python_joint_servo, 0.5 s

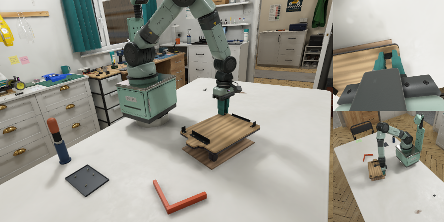R joints 6 46 26 121 -49 24 -102, 391 76 103, 0 0 -100, 32 95 0, 19. Camera 717 -763 517, -57 71 -41, 80 59 -8
arm.servo_j([0.101, 0.799, 0.448, 2.105, -0.857, 0.425, -1.783])
arm.gripper.move(0.019)

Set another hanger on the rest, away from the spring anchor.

arm.gripper.move(0.032)
